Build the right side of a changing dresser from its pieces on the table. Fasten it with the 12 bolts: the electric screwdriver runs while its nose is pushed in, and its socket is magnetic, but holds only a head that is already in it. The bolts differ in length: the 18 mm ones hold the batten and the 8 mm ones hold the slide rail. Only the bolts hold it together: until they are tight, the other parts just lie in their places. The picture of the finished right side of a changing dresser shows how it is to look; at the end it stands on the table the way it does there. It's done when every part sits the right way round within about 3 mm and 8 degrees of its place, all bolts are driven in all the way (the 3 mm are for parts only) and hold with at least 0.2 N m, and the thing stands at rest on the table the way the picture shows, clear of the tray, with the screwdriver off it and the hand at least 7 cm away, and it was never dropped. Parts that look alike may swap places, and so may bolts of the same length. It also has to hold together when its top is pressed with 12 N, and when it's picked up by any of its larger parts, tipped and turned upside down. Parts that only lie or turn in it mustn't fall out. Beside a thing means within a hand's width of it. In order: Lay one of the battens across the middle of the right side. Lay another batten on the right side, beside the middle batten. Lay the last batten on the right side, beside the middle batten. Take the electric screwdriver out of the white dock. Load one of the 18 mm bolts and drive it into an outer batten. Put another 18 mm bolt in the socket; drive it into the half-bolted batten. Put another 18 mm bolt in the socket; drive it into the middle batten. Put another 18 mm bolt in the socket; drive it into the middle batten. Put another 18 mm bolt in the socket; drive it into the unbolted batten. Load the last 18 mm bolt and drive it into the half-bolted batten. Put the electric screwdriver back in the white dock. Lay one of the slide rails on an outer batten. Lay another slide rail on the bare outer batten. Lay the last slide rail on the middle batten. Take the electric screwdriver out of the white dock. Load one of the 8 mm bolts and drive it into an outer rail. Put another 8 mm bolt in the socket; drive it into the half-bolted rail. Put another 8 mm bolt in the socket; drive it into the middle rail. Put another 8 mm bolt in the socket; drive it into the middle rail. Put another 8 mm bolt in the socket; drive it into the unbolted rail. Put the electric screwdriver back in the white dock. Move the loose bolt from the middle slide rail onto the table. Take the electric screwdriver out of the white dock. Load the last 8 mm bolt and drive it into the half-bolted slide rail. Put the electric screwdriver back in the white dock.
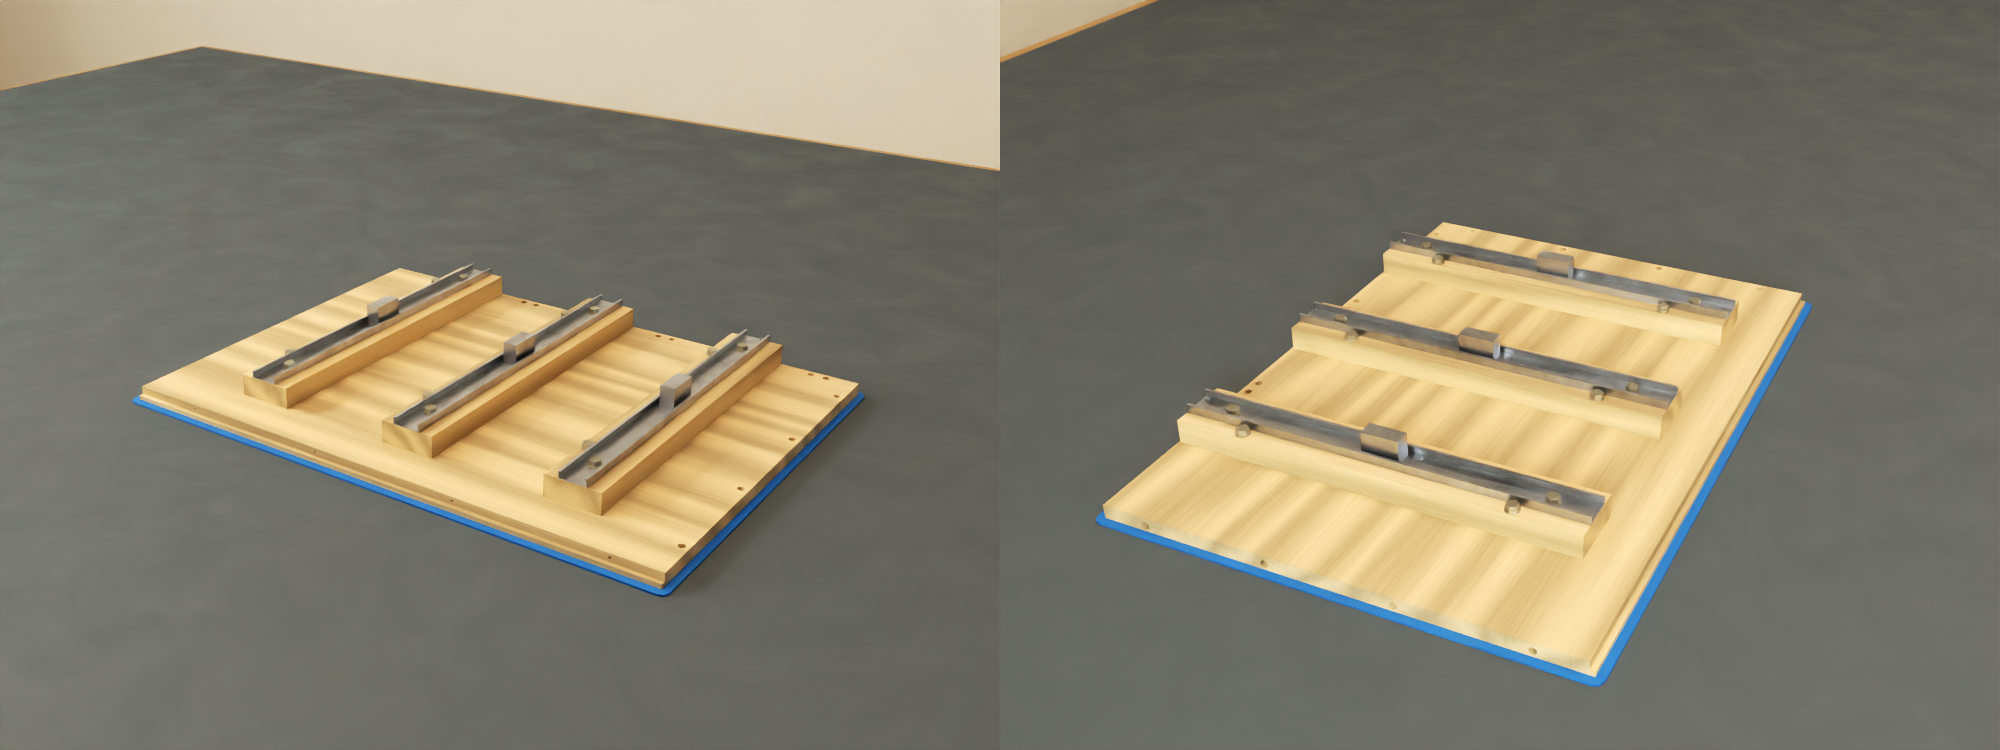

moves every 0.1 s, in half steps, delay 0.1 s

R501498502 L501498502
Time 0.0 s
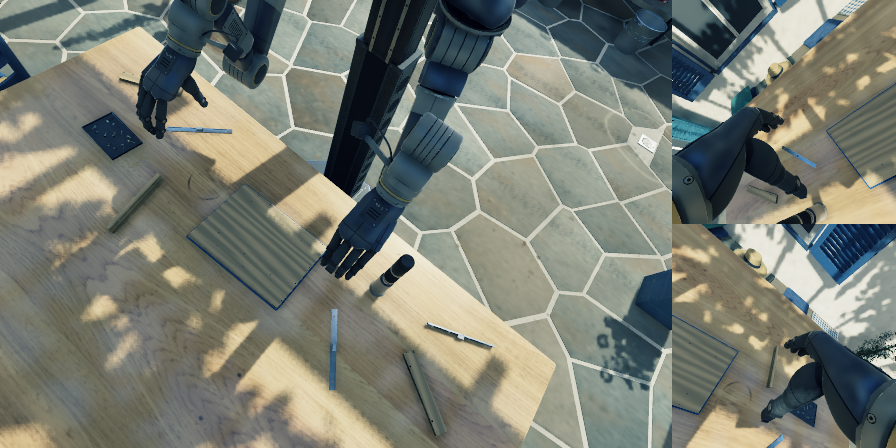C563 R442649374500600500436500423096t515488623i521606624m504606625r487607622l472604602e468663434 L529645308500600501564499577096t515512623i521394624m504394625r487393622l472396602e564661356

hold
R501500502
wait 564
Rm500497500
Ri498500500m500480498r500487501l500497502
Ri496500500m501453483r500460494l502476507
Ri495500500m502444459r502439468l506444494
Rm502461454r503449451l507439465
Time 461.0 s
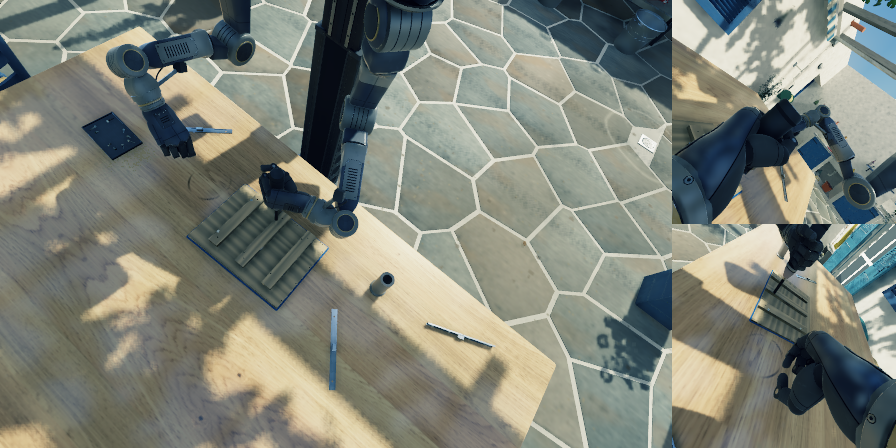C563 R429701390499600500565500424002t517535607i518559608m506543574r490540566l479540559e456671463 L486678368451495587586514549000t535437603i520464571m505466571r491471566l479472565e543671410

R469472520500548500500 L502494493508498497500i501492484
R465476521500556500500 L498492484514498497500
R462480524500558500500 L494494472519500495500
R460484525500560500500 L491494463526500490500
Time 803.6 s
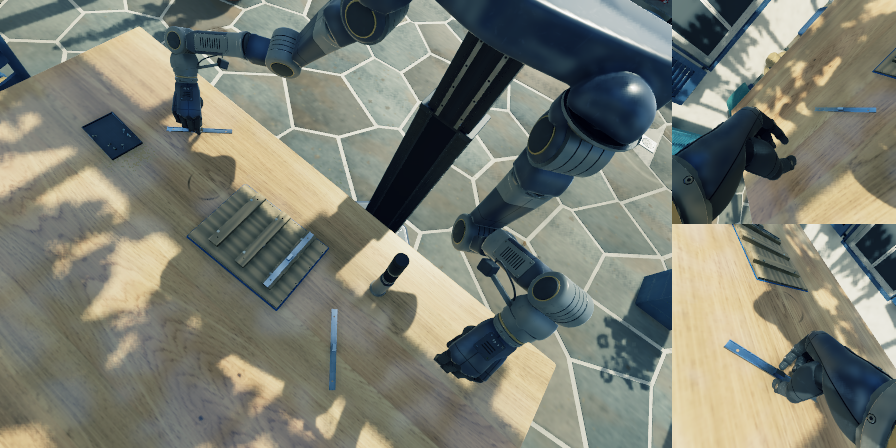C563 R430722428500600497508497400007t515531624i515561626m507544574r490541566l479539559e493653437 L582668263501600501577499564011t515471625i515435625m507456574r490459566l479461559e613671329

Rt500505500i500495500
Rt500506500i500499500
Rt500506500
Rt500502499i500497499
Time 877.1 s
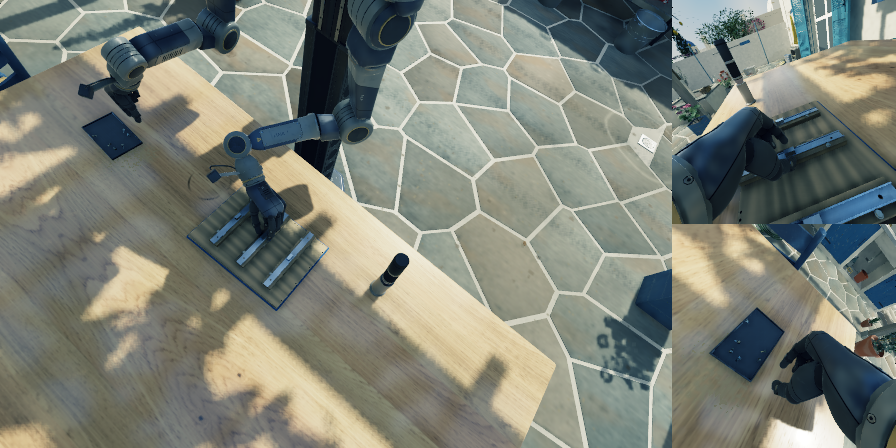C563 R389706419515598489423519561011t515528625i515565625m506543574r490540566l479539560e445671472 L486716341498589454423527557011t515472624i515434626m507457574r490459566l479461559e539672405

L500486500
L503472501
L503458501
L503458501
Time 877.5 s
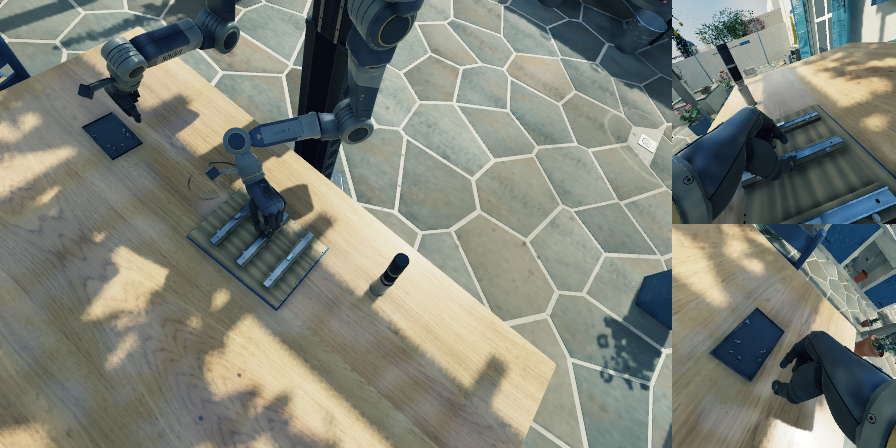C563 R389706419515598489423519561011t515528625i515565625m506543574r490540566l479539560e445671472 L486712340498589454423527557011t515472624i515434626m507457574r490459566l479461559e540672405

L501466502
L501480502
hold
hold
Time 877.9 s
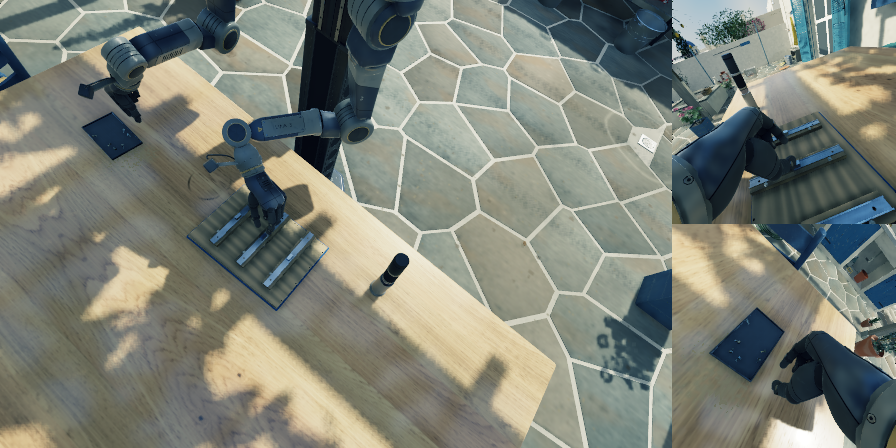C563 R389706419515598489423519561011t515528625i515565625m506543574r490540566l479539560e445671472 L486706341498589454423527557011t515472624i515434626m507457574r490459566l479461559e540672405

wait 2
L503498501t500501500i500499500
Lt499508502i500490502m499500508r500501504l500500501
Lt499522503i502476502m498488533r499501521l501502513
Lt500533500i502470500m496459548r497478548l499492537
Lt501531497i504472497m498445539r496442550l495461547
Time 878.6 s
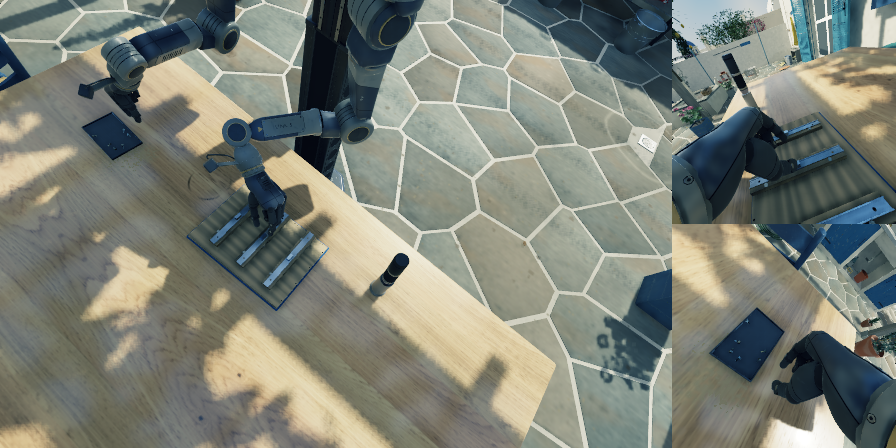C563 R389706419515598489423519561011t515528625i515565625m506543574r490540566l479539560e445671472 L486705341498589454423527557026t514481626i515423628m506457586r490461573l479462562e540672405

Lt501520496i505482497m499454518r498440532l491435529
Lm501472503r500459508l494445506
Lm501487500r501481498l499473495
Lr500491499l501492496
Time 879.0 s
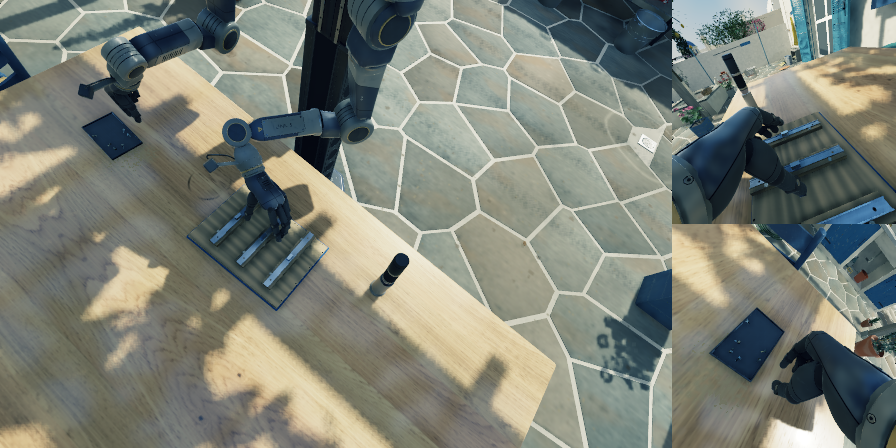C563 R389706419515598489423519561011t515528625i515565625m506543574r490540566l479539560e445671472 L486705341498589454423527557096t515511623i520396625m504400626r487402623l472405607e540672406

Ll500496498
Rt500497500i500505501 Lr500498500
Rt500485502i499518502
Rt500471501i500531501
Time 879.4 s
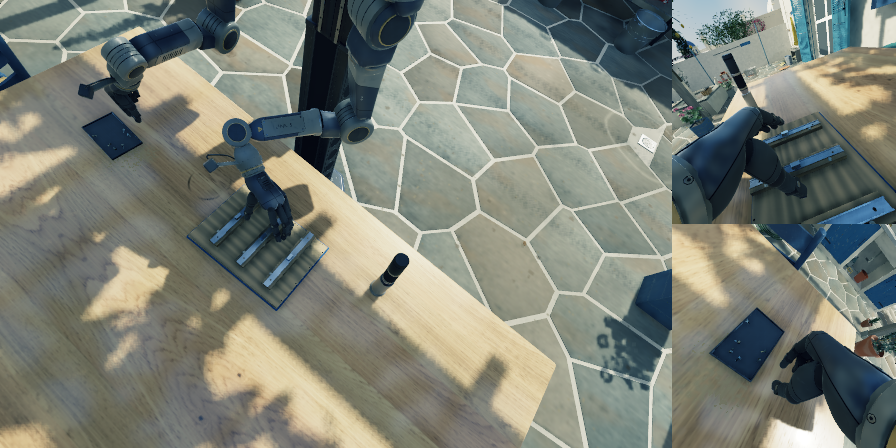C563 R389706419515598489423519561012t515527625i515566626m506543574r490540566l479539560e445671472 L486705341498589454423527557096t515512623i521396625m504394625r487393622l472397603e540672406

Rt500466498i500533497
Rt500474496i501522496
hold
hold
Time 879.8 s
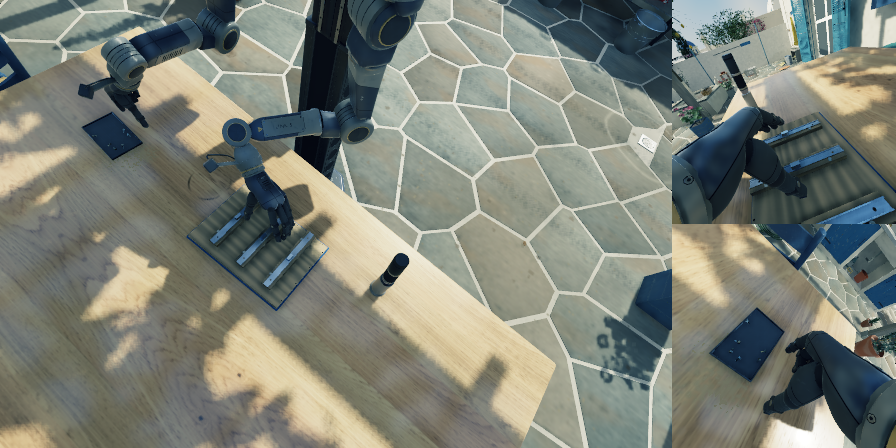C563 R389706419515598489423519561064t515494624i515602625m506543574r490540566l479539560e445671472 L486705341498589454423527557096t515512623i521396625m504394625r487393622l472396602e540672406

hold
Ri500501500
hold
hold
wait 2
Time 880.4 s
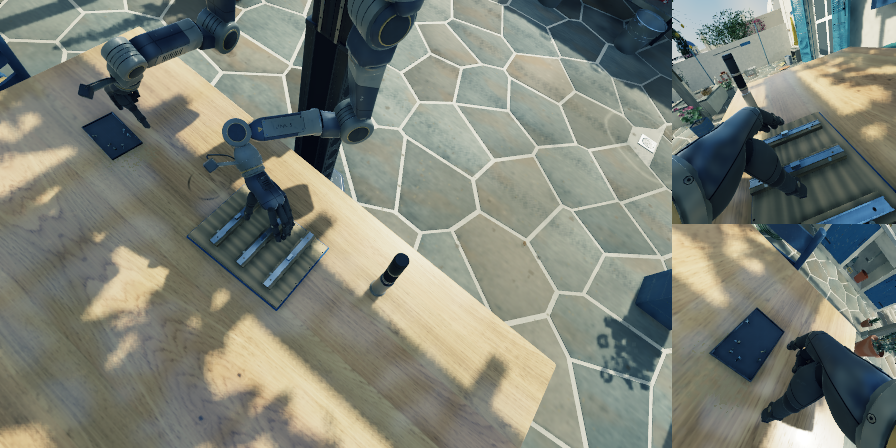C563 R389706419515598489423519561072t515488623i515606624m506543574r490540566l479539560e445671472 L486705341498589454423527557096t515512623i521396625m504394625r487393622l472396602e540672406

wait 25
L502500499
L500496489504498501500
L501490474511496500500
L504478452524490502500
L506464434537488503500
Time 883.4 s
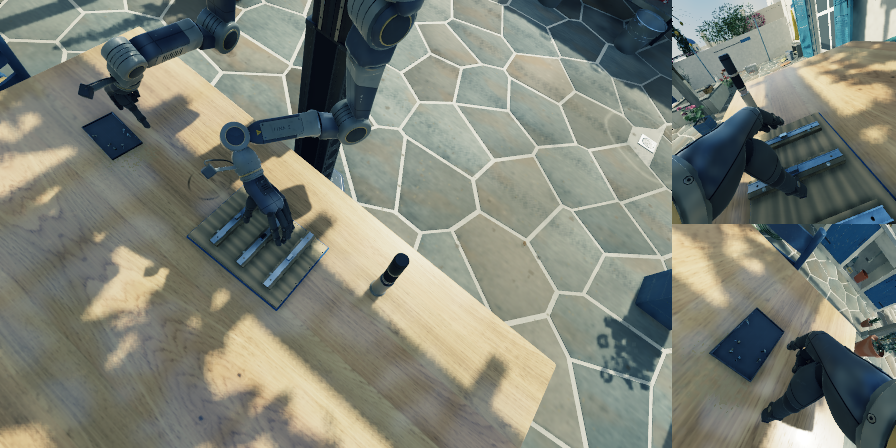C563 R389706419515598489423519561072t515488623i515606624m506543574r490540566l479539560e445671472 L487704337499592460421524557096t515512623i521396625m504394625r487393622l472396602e538672405

L513452429543490506500
L520446431542494510500
L528438441526504520500
L535432451507518531500
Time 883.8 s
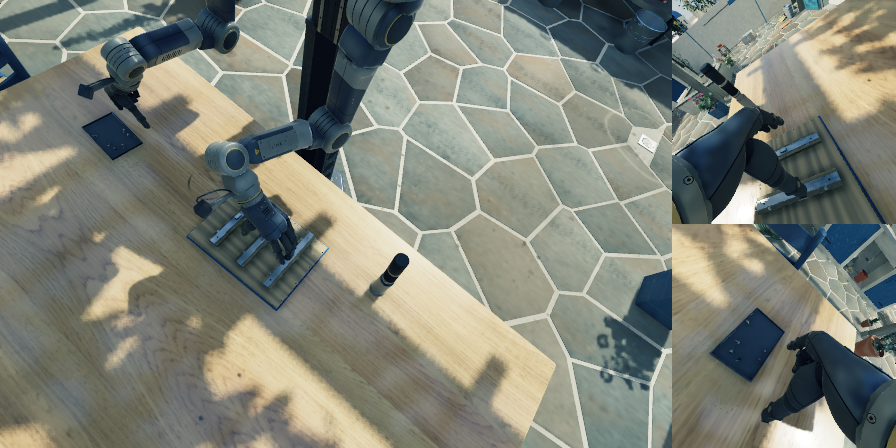C563 R389706419515598489423519561072t515488623i515606624m506543574r490540566l479539560e445671472 L489696324496599487417504555096t515512623i521396625m504394625r487393622l472396602e524670396

L541432462491528539500
L545432471480532545500
L548430479475534547500
L549430482473534548500
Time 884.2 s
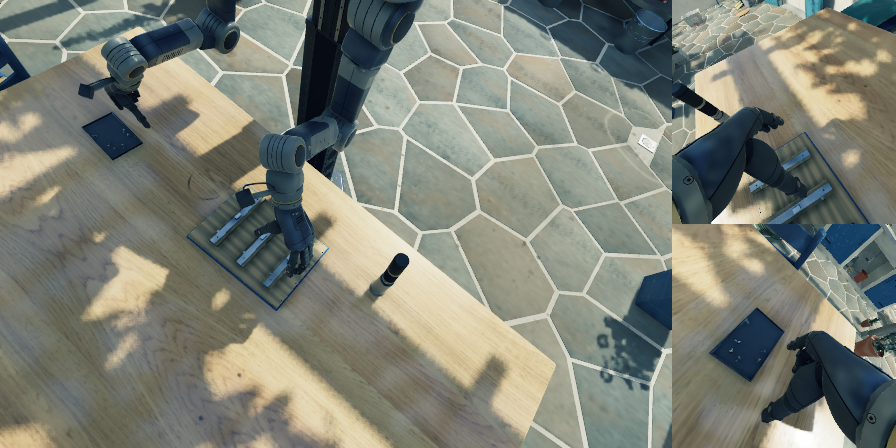C563 R390706419515598489423519561072t515488623i515606624m506543574r490540566l479539560e445671472 L497678314460591487434482573096t515512623i521396625m504394625r487393622l472396602e528671397

L548432491475534547500
L548432498475534547500
L548434504473534548500
L548438510475534547500
